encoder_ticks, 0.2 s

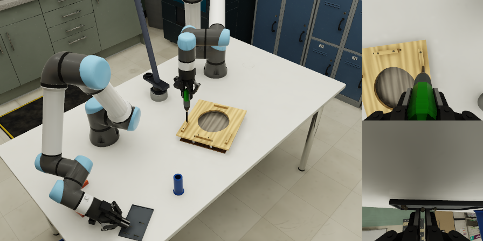R joints -63 28 125 138 36 73, 554 -663 31, 65 49 -58, -61 80 0, 6. L joints 48 11 94 106 89 -27, 330 -91 235, 0 -2 -100, -97 -25 1, 30. Camera 1286 -1002 1202, -56 51 -65, 69 72 -3
1334,2363,3465,3624,2459,2877,6,2598,2176,3122,3255,3063,1742,30

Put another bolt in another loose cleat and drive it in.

1336,2323,3457,3570,2460,2870,5,2601,2176,3129,3262,3072,1745,18
